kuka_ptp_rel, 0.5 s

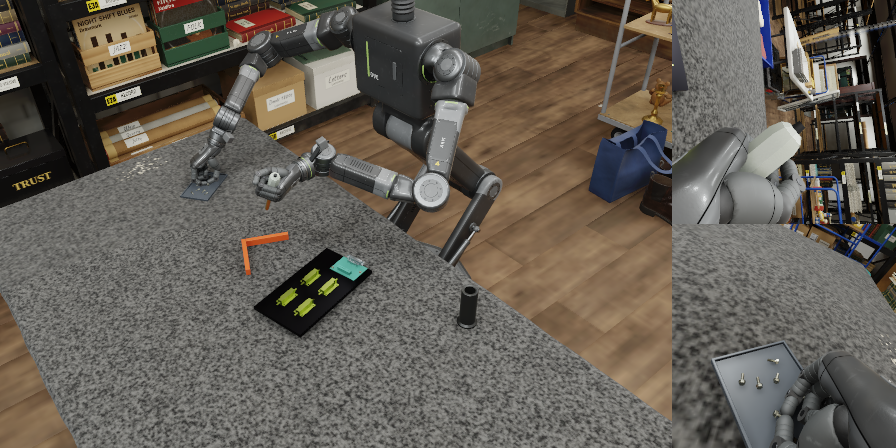R joints 54 60 -78 90 37 -40 74, 531 -348 -3, 6 20 -98, 95 -31 0, 0, tips 18 40 104, 19 53 106, 7 43 72, -10 40 64, -21 39 58. L joints 40 23 -58 104 142 62 16, 596 65 257, 81 -51 30, -59 -69 42, 0, tips 35 -64 102, 20 -39 66, 5 -38 66, -10 -34 62, -23 -32 59. Torso joints 293. Base. Camera 1223 1295 1155, -46 -64 -61, -78 62 -5

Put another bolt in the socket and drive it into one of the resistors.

R: PTP_REL {A1 1.47, A2 1.67, A3 0.74, A4 2.83, A5 1.93, A6 -2.31, A7 -1.11}
R: SET_thumb({thumb_x 0.1, thumb_y 2.5, thumb_z -1.3})
R: SET_index({index_x 0.7, index_y -2.6, index_z -1.2})
R: SET_middle({middle_x 0.1, middle_y 0.1, middle_z -4.5})
R: SET_ring({ring_x 0.1, ring_y 0.0, ring_z -3.0})
R: SET_little({little_x -0.3, little_y 0.5, little_z -2.5})
